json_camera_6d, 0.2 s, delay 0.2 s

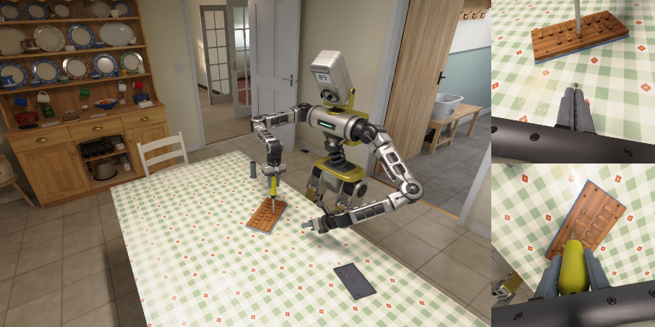R 140 107 1334, 4 88 47, -96 17 -23, 32. L 282 293 1267, -60 28 75, 77 -5 63, 2. Base. Camera 936, -5 -88 -47
{"right": {"position": [0.140, 0.107, 1.334], "rotation": [0.287, 0.442, -0.850, -0.957, 0.170, -0.234], "gripper": 0.032}, "left": {"position": [0.282, 0.293, 1.267], "rotation": [-0.213, -0.959, 0.189, 0.772, -0.046, 0.633], "gripper": 0.002}, "base": [0.000, 0.000, 0.000]}

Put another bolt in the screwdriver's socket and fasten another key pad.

{"right": {"position": [0.140, 0.112, 1.337], "rotation": [0.286, 0.439, -0.852, -0.957, 0.173, -0.233], "gripper": 0.000}, "left": {"position": [0.233, 0.243, 1.344], "rotation": [-0.195, -0.962, -0.192, 0.668, -0.273, 0.692], "gripper": 0.000}, "base": [0.000, 0.000, 0.000]}
